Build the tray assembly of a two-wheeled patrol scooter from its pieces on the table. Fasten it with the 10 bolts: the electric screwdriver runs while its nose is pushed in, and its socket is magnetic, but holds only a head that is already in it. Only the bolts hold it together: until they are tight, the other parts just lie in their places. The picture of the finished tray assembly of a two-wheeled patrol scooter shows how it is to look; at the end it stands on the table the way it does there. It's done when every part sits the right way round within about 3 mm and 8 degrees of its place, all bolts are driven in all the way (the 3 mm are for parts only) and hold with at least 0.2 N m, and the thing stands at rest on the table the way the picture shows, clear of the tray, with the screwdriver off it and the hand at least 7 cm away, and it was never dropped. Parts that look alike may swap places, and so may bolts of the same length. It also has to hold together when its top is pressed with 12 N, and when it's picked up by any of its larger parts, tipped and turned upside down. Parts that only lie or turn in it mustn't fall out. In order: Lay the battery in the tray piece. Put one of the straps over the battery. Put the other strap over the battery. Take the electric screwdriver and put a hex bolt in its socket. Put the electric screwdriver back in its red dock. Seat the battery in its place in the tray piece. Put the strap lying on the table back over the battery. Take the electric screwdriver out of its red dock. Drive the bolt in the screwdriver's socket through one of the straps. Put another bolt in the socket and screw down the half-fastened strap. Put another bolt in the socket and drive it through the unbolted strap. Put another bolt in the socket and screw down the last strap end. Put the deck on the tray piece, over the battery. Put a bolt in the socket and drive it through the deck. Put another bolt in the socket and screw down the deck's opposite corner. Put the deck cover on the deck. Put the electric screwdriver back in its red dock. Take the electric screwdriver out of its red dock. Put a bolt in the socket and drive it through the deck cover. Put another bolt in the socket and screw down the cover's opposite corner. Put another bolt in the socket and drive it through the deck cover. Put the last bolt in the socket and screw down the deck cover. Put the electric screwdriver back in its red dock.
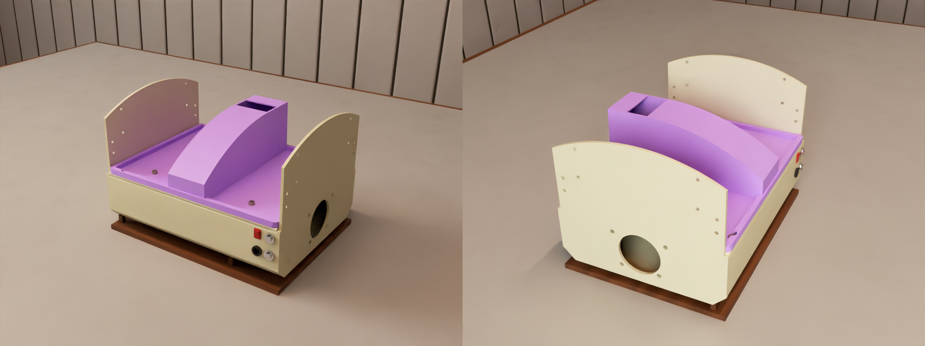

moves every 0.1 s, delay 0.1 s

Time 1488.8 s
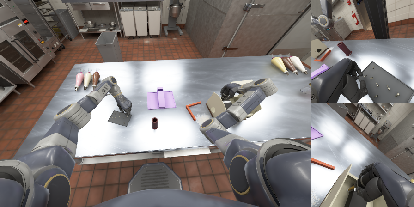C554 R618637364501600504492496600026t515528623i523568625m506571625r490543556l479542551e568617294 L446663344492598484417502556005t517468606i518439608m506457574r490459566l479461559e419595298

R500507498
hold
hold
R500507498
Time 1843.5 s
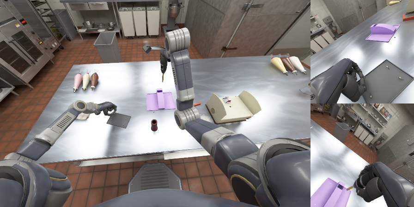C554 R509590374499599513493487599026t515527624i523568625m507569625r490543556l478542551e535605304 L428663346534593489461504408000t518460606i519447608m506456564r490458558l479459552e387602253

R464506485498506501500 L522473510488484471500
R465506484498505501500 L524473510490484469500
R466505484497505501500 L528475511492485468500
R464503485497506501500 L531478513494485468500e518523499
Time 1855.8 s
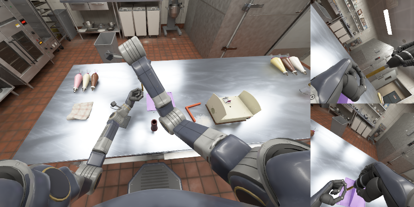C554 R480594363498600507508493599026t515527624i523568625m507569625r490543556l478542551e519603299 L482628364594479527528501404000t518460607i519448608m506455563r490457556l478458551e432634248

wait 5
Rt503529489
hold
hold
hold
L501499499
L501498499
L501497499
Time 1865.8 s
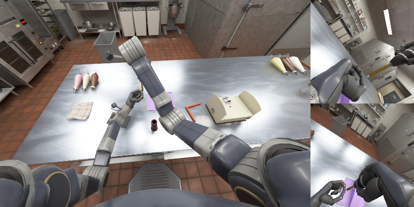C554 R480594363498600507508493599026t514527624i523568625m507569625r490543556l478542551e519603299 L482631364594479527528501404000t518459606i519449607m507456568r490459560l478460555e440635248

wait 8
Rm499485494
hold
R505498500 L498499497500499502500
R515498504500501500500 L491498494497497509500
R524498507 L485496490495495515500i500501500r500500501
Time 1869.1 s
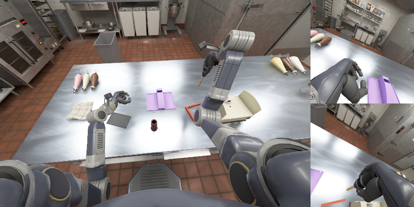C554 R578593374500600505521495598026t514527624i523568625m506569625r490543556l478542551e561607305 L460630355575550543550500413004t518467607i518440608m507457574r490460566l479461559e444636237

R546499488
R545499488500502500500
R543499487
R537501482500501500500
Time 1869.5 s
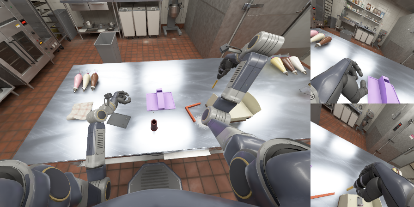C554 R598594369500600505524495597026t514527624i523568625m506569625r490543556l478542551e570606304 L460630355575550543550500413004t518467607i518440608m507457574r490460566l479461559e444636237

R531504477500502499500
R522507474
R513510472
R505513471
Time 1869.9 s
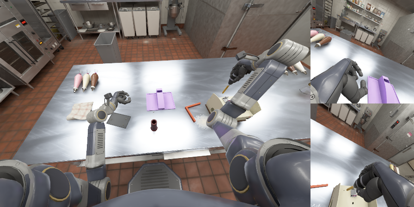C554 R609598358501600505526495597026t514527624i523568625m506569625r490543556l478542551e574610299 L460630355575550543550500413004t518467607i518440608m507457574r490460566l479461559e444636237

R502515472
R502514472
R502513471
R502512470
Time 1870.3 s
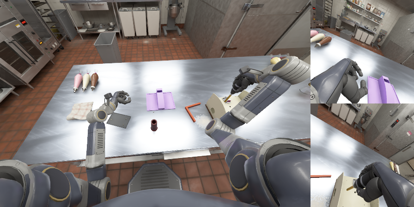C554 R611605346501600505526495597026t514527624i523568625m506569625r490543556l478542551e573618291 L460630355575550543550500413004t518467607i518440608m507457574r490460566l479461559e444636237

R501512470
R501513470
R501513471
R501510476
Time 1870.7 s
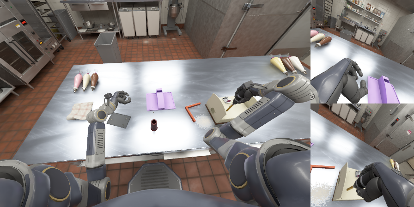C554 R612611333501600505526495597026t514527624i523568625m506569625r490543556l478542551e571624283 L460630355575550543550500413004t518467607i518440608m507457574r490460566l479461559e444636238

R500507482t503528489
R500503490
hold
hold
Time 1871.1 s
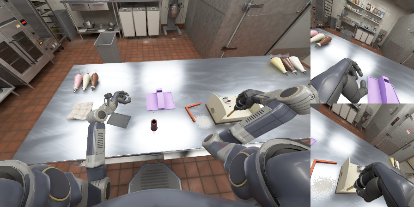C554 R612614328501600505526495597026t514527623i523568625m506569625r490543556l478542551e570626280 L460630355575550543550500413004t518467607i518440608m507457574r490460566l479461559e444636238

Ri499485495
hold
hold
hold
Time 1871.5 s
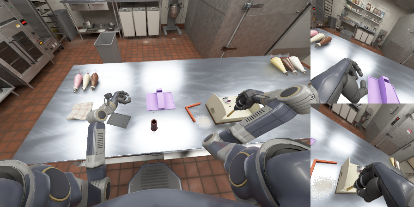C554 R612614328501600505526495597026t514527623i524568625m506569625r490543556l478542551e570626280 L460630355575550543550500413004t518467607i518440608m507457574r490460566l479461559e444636238

hold
hold
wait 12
Rt504529489i497485495
hold
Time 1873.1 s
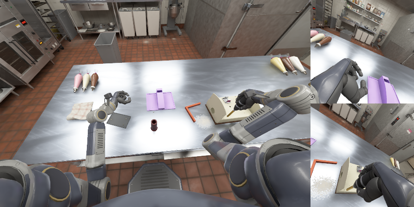C554 R612614328501600505526495597026t514527623i524568625m506569625r490543556l478542551e570626280 L460630355575550543550500413004t518467607i518440608m507457574r490460566l479461559e444636238

hold
hold
hold
hold
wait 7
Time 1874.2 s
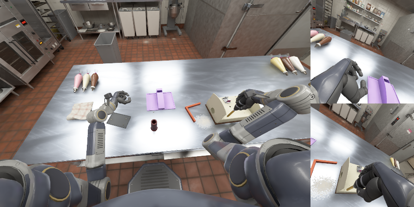C554 R612614328501600505526495597026t514527624i524568625m506569625r490543556l478542551e570626280 L460630355575550543550500413004t518467607i518440608m507457574r490460566l479461559e444636238

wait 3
Rt505529489
Rm500485494
R499499499
R497504501
R496508502
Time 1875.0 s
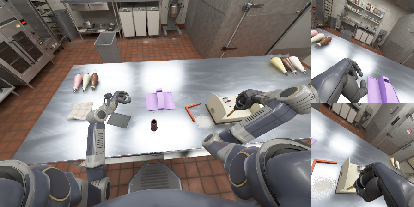C554 R612615329501600505526495597026t515527624i524568625m506569625r490543556l478542551e569626279 L460630355575550543550500413004t518467607i518440608m507457574r490460566l479461559e444636238

R496510502t503529489
R497509501
R499506500
R500503499
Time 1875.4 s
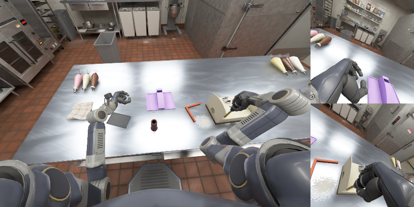C554 R611619330501600505526495597026t514527624i524568625m506569625r490543556l478542551e567629276 L460630355575550543550500413004t518467607i518440608m507457574r490460566l479461559e444636238

R499502499
R499503499
hold
R500502499
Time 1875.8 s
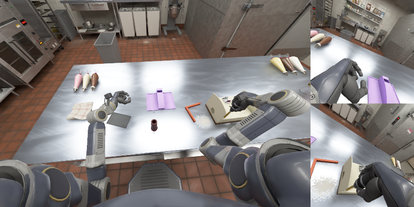C554 R611620330501600505526495597026t514527624i524568625m506569624r490543556l478542551e566629276 L460630355575550543550500413004t518467607i518440608m507457574r490460566l479461559e444636238

hold
hold
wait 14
R500499499
R500496499
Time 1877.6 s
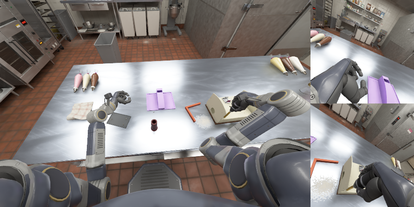C554 R611619330501600505526495597026t514527624i524568625m506569624r490543556l478542551e567629276 L460630355575550543550500413004t518467607i518440608m507457574r490460566l479461559e444636238

R499496499
hold
R499497498501500500500
hold
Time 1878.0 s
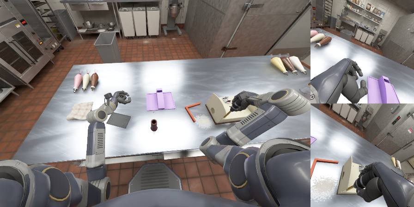C554 R611619330501600505526495597026t514527624i524568625m506569625r490543556l478542551e567628276 L460630355575550543550500413004t518467607i518440608m507457574r490460566l479461559e444636238

hold
hold
hold
hold
hold
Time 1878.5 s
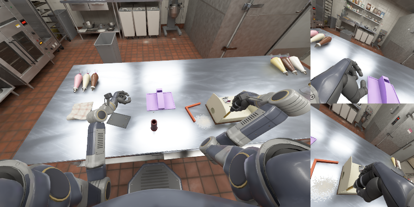C554 R611619330501600505526495597026t514527624i524568625m506569625r490543556l478542551e567628276 L460630355575550543550500413004t518467607i518440608m507457574r490460566l479461559e444636238

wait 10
R500498498
R502498497
R502499497
R501500498
R500501498
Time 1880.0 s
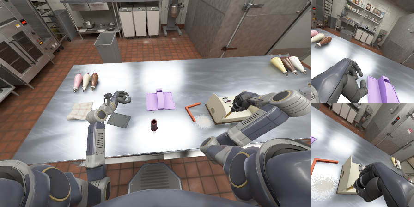C554 R612619329501600505526495597026t514527624i524568625m506569625r490543556l478542551e567629276 L460630355575550543550500413004t518467607i518440608m507457574r490460566l479461559e444636238

R500501499t503529489
R500501499
hold
hold
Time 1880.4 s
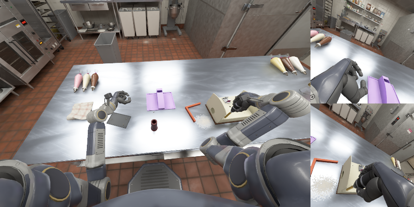C554 R612619329501600505526494597026t514527624i524568625m506569624r490543556l478542551e567629276 L460630355575550543550500413004t518467607i518440608m507457574r490460566l479461559e444636238

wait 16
R499499499
R498497498
R498496498
R498497499
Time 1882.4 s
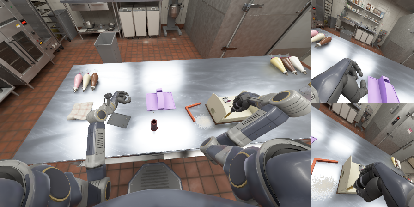C554 R611619329501600505526495597026t514527624i524568625m506569625r490543556l478542551e567629276 L460630355575550543550500413004t518467607i518440608m507457574r490460566l479461559e444636238

R498499499
R499500499
R499501499
R499502499
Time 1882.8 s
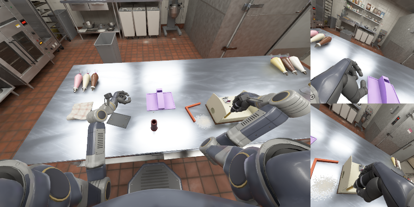C554 R611619329501600505526495596026t514527624i524568625m506569624r490543556l478542551e566629276 L460630355575550543550500413004t518467607i518440608m507457574r490460566l479461559e444636238

hold
hold
hold
hold
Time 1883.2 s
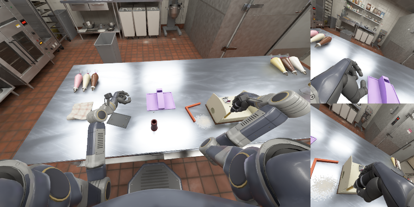C554 R611620329501600506526494596026t514527624i524568625m506569624r490543556l478542551e566629276 L460630355575550543550500413004t518467607i518440608m507457574r490460566l479461559e444636238

hold
Ri497485495
hold
hold
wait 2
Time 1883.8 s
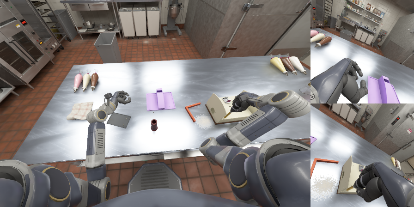C554 R611620329501600506526494596026t514527624i523568625m506569624r490543556l478542551e566629276 L460630355575550543550500413004t518467607i518440608m507457574r490460566l479461559e444636238

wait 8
R501501499
R502500501
R502500502
R502498501
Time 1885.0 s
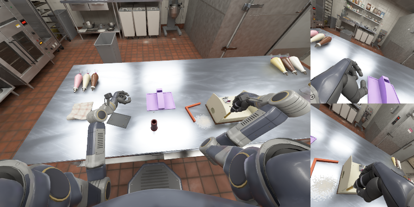C554 R612620330500600505526495597026t514527624i523568625m506569625r490543556l478542551e567629276 L460630355575550543550500413004t518467607i518440608m507457574r490460566l479461559e444636238

R501497500
hold
R500497499
R500498499
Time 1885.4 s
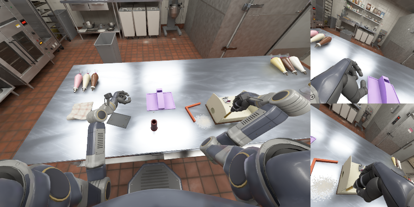C554 R612620330500600505526495597026t514527624i523568625m506569625r490543556l478542551e567628276 L460630355575550543550500413004t518467607i518440608m507457574r490460566l479461559e444636238

R500499498
hold
R499499498
R498499498
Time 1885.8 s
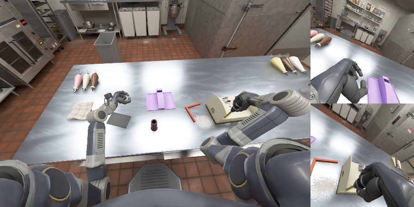C554 R612620330500600505526495597026t514527624i523568625m506569625r490543556l478542551e567629276 L460630355575550543550500413004t518467607i518440608m507457574r490460566l479461559e444636238

R498499498t503529489
hold
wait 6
Rt502529489
hold
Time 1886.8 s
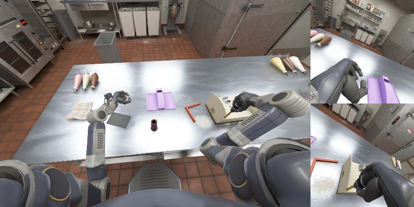C554 R612620329501600505526495597026t514527624i523568625m506569625r490543556l478542551e567629275 L460630355575550543550500413004t518467607i518440608m507457574r490460566l479461559e444636238

hold
hold
hold
hold
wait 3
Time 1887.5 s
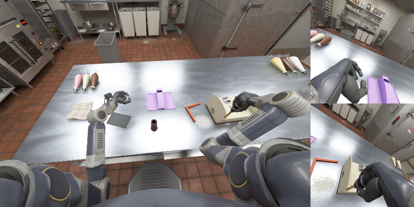C554 R612620329500600505526495597026t513527624i523568625m506569625r490543556l478542551e567629275 L460630355575550543550500413004t518467607i518440608m507457574r490460566l479461559e444636238

hold
hold
hold
R499502499
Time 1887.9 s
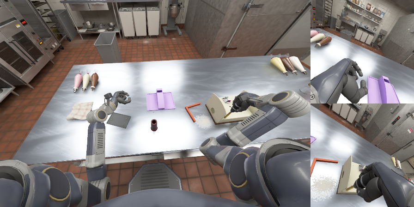C554 R612620329500600505526495597026t513527624i523568625m506569625r490543556l478542551e567629275 L460630355575550543550500413004t518467607i518440608m507457574r490460566l479461559e444636238

R499507499499500499500
R500508499
R500509499i499485496
R500509499
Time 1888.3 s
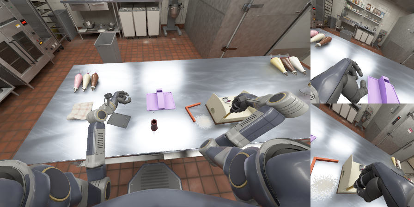C554 R612622330501600505526495597026t513527623i523568625m506569624r490543556l478542551e566630274 L460630355575550543550500413004t518467607i518440608m507457574r490460566l479461559e444636238

R500507499
hold
hold
Rt504529489
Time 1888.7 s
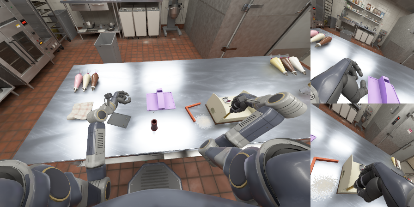C554 R612622330502600505526495597026t513527623i524568625m506569624r490543556l478542551e566630274 L460630355575550543550500413004t518467607i518440608m507457574r490460566l479461559e444636238

hold
hold
hold
hold
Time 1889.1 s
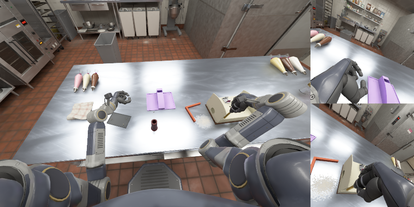C554 R612622330502600505526495597026t513527623i524568625m506569624r490543556l478542551e566630274 L460630355575550543550500413004t518467607i518440608m507457574r490460566l479461559e444636238

hold
hold
hold
hold
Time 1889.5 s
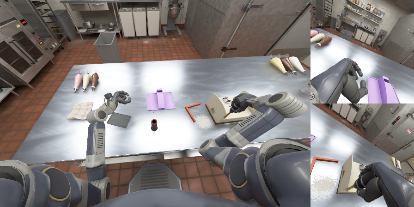C554 R612622330502600505526495597026t513527623i524568625m506569624r490543556l478542551e566630274 L460630355575550543550500413004t518467607i518440608m507457574r490460566l479461559e444636238

hold
hold
hold
hold
